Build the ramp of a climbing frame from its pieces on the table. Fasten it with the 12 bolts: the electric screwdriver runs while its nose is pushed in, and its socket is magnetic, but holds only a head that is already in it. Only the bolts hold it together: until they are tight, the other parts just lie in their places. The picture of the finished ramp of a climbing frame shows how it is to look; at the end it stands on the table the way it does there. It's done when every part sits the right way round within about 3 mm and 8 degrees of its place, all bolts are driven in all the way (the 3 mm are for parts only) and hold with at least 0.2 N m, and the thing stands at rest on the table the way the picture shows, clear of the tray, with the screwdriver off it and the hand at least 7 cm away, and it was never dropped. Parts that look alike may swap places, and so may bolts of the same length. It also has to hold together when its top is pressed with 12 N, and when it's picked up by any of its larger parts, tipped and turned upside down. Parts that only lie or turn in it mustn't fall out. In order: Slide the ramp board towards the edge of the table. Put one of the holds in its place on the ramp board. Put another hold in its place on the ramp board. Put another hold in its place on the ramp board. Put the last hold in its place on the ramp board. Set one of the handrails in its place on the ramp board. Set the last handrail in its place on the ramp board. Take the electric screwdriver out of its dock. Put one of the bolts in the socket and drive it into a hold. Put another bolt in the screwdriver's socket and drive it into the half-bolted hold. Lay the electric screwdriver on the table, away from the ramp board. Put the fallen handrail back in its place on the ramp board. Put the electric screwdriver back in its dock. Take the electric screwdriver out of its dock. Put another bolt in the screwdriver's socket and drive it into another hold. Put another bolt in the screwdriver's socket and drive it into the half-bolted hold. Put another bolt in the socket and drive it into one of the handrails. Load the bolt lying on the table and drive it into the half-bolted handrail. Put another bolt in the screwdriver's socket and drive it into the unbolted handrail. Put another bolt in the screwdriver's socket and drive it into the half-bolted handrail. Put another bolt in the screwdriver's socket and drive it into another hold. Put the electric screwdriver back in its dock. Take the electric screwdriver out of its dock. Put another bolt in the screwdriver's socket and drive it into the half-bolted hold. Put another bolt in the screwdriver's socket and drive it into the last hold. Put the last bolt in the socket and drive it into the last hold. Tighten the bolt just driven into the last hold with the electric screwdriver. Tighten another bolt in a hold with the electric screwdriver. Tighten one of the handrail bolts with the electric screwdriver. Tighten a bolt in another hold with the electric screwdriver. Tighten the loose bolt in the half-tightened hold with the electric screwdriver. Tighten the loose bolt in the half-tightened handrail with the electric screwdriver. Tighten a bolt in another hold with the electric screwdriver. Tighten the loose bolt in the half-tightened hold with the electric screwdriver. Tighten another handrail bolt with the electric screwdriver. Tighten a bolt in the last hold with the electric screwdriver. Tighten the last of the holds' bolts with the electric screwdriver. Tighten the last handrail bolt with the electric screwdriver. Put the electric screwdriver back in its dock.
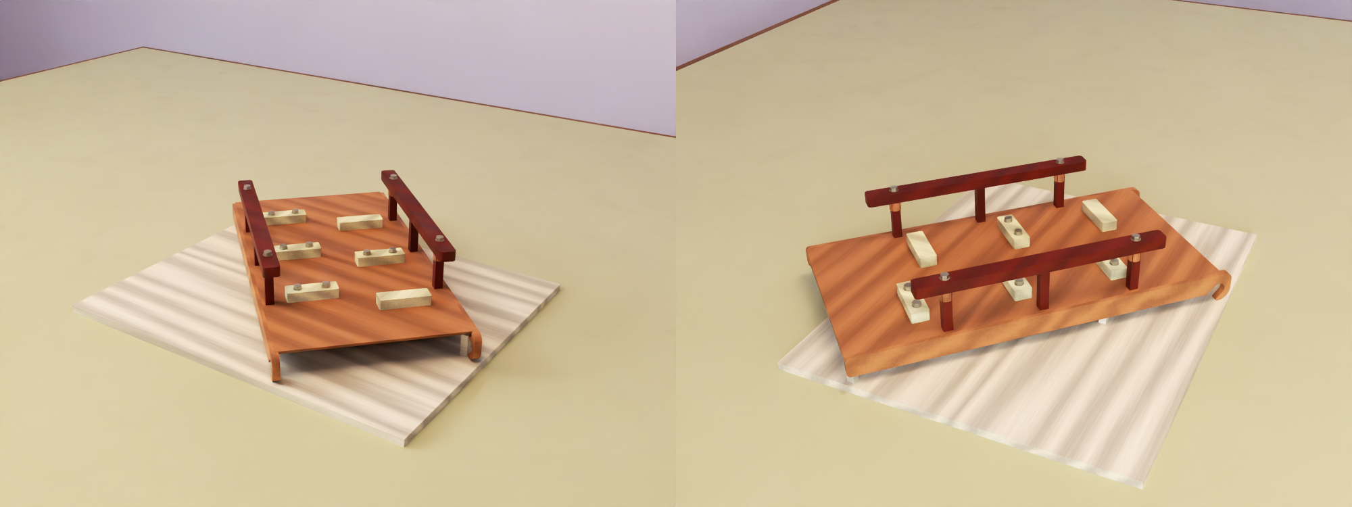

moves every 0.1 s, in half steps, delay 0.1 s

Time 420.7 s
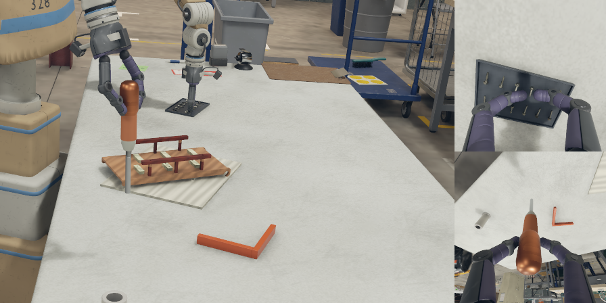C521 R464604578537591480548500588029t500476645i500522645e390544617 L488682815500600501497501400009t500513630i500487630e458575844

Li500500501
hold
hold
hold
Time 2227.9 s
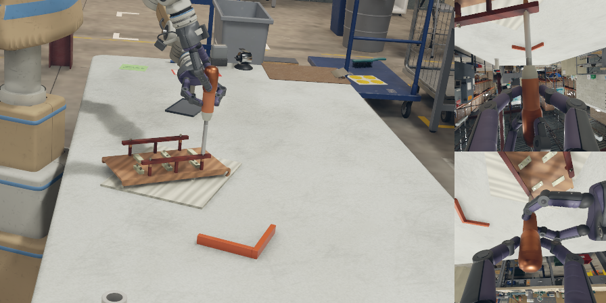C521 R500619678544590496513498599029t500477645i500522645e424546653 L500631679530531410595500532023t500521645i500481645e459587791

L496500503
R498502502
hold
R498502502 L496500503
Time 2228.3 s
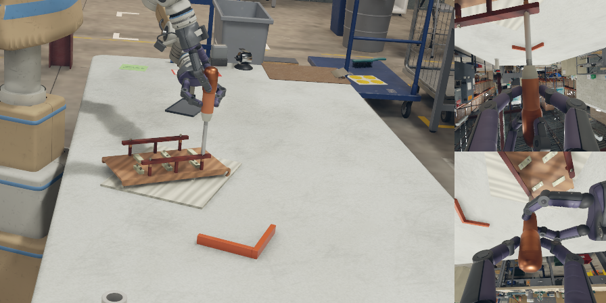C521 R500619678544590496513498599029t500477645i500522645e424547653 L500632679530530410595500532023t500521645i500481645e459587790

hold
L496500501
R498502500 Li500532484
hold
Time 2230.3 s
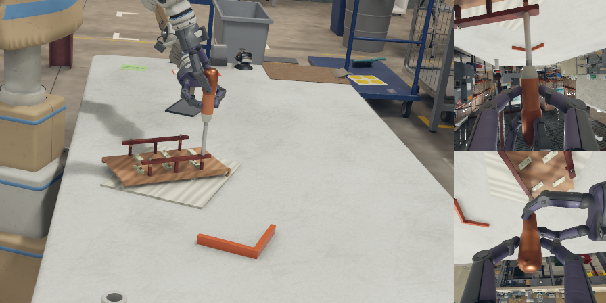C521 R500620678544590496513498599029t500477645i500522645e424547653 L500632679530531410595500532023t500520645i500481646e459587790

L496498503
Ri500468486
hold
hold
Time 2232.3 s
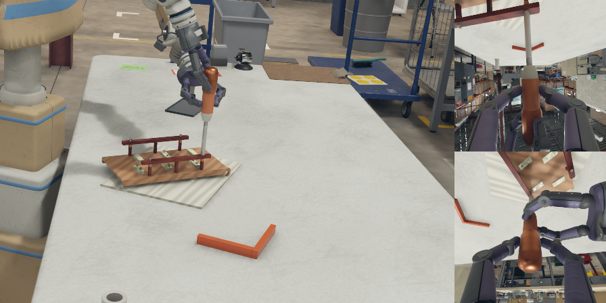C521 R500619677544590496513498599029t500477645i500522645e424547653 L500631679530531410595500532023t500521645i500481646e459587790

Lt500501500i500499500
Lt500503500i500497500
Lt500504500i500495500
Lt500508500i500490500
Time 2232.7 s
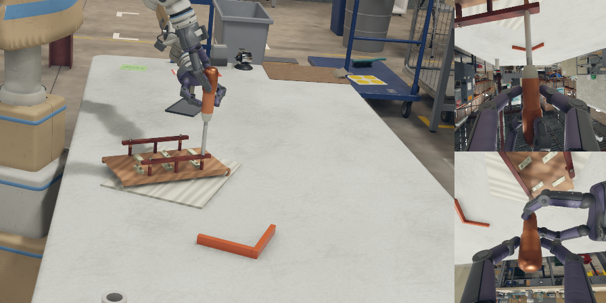C521 R500619677544590496513498599029t500477645i500522645e424546653 L500631679530531410595500532028t500523645i500479646e459587791

Li500492500
Lt500504500
Lt500505501i500493501
Lt500506501i500493501
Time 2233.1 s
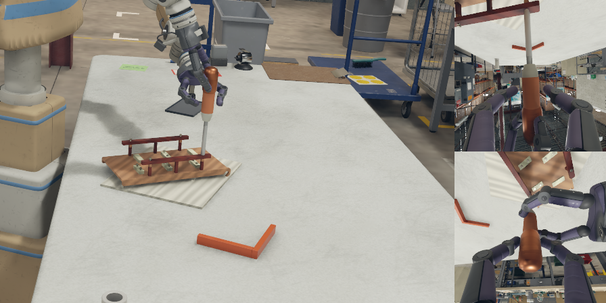C521 R500619678544590496513497599029t500477645i500523645e424546653 L500631679530531410595500532043t500531645i500471646e459587791

hold
hold
Lt500503500i500497500
L496496509
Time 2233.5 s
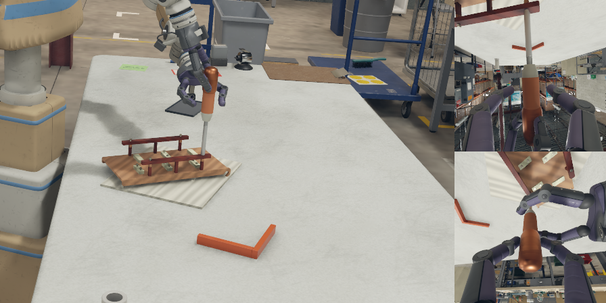C521 R500619678544590496513498599029t500477645i500523645e424546653 L500631679530531410595500532056t500536646i500464647e459587791

L493496518e508492511
Re504496509 L487498537
L480498555
L476498566
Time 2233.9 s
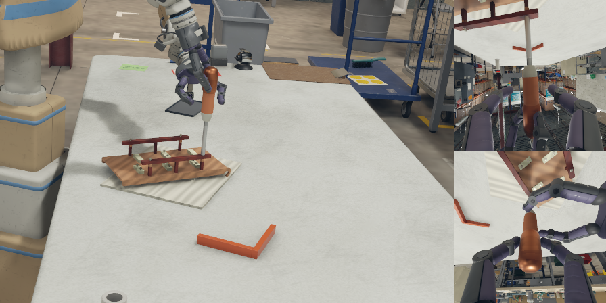C521 R500619677544590496513497599029t500477645i500523645e424546653 L499631684531531410595500532060t500539646i500462647e461585794

L477496561
L482496546
L489498529
L492498512
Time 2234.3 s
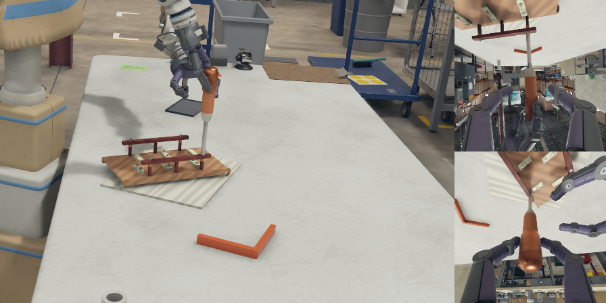C521 R500619678544590496513498599029t500477645i500523645e424546653 L495631694531531410595500532060t500539646i500462647e464585807

hold
hold
hold
hold
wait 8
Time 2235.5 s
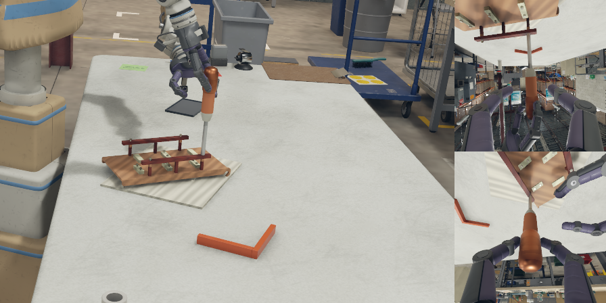C521 R500619678544590496513498599029t500477645i500523645e424546653 L494631695530531410595500532060t500539646i500462647e464585809

hold
hold
hold
hold
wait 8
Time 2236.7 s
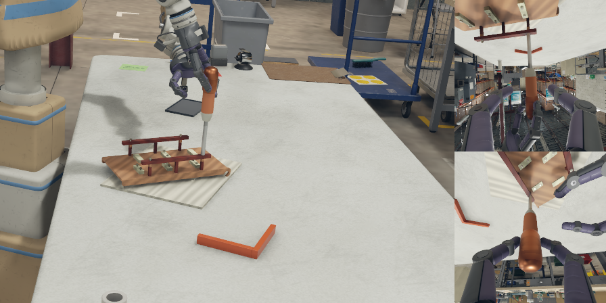C521 R500619678544590496513498599029t500477645i500523645e424546653 L494631695530531410595500532060t500539646i500462647e464585809

hold
hold
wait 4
R498494500
R498472500
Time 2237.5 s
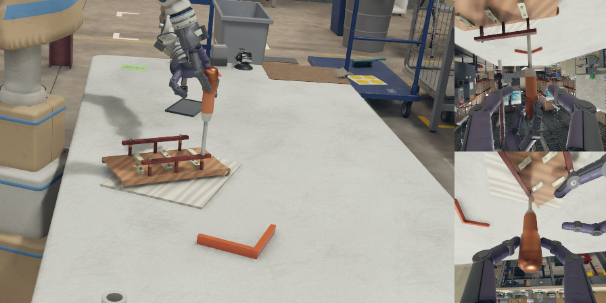C521 R500619678544590496513498599029t500477645i500523645e424546653 L494631695530531410595500532060t500539646i500462647e464585809

R498448502
R496452503t500522491i500467485
hold
L498498502
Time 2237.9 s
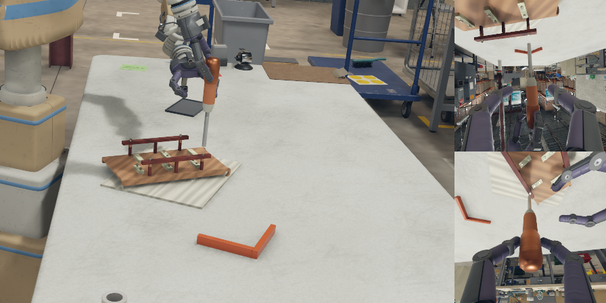C521 R500613678544590496513498599029t500477645i500523646e423542654 L495631695530531410595500532060t500539646i500462647e464585809

hold
hold
hold
hold
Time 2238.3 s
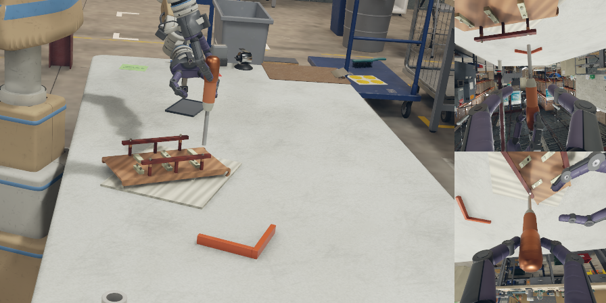C521 R500613678544590496513498599029t500477645i500523645e423542654 L495631695530531410595500532060t500539646i500462647e464585809

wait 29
Ri500467484
hold
hold
hold
hold
hold
hold
hold
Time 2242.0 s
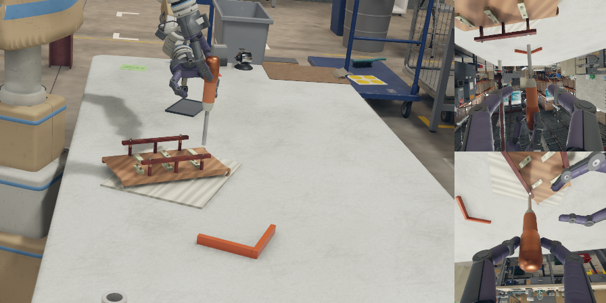C521 R500612678544590496513498599029t500477645i500523645e423542654 L495631695530531410595500532060t500539646i500462647e464585809

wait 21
R492494500 L494498503
R484496499 L487500507500502500500
R464496495 L470506514500504500500
R443498488502500500500 L453512521500506500500
R423500482 L436520528500508500500
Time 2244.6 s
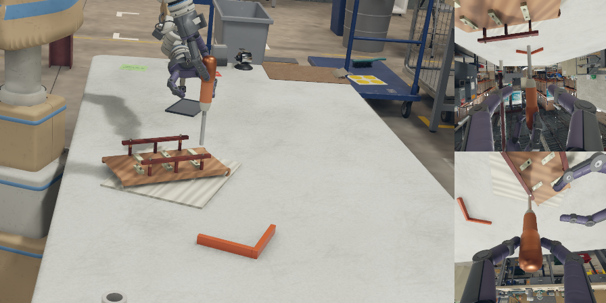C521 R498613677544590496513498599029t500477645i500523645e422542651 L493632696530531410595500531060t500539646i500462647e464585811

R417504481 L424524531500510500500
R432510486 L430520528500510500500e494514523
R454518494 L445516521500508500500
R475526499 L466508513
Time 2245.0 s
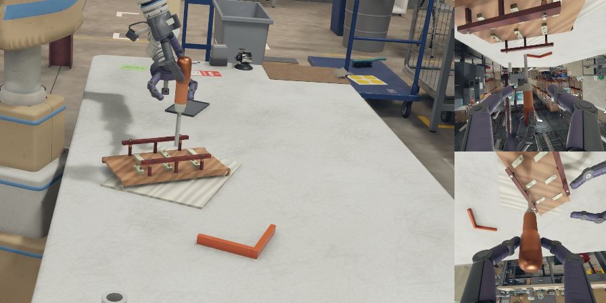C521 R483614674545589497513497599029t500477645i500523645e415542639 L478637702524531408597500525060t500539646i500462647e463588817

R490528500 L483504507500504500500
R496524503
R498518502
R496508503
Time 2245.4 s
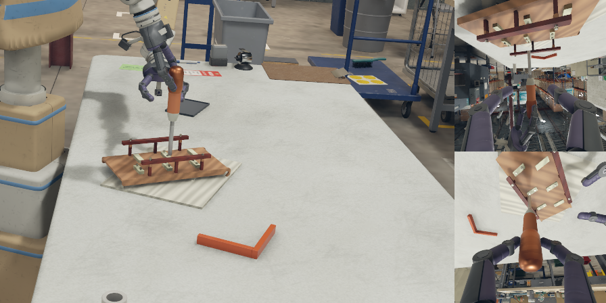C521 R480619673544590497514497599029t500477645i500523645e415546637 L474638704521531407597500522060t500539646i500462647e463589818

R498500502
hold
hold
R496496501 L498498502
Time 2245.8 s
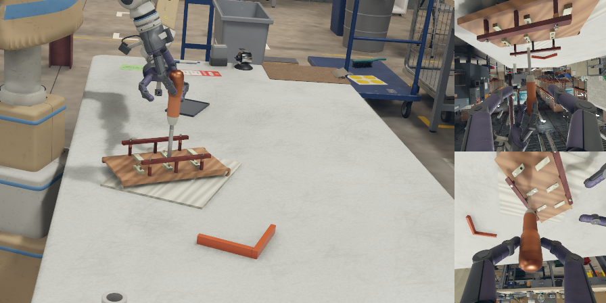C521 R480622674544590497513497599029t500477645i500523645e415547637 L474638704521531407598500522060t500539646i500462647e463589818

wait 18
Ri500466484
hold
hold
hold
hold
hold
hold
Rt500522492
hold
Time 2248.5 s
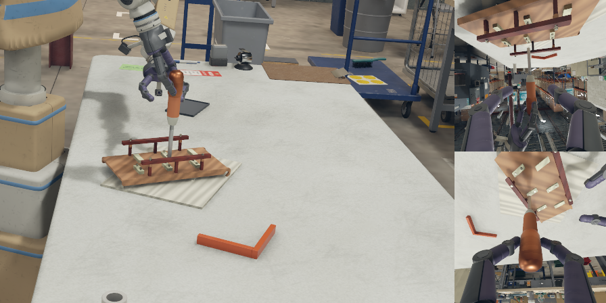C521 R480622673544590497513497599029t500477645i500523645e415547637 L474638704521531407598500522060t500539646i500462647e463589818

hold
Ri500467484
Rt500523491
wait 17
R497494507498500500500
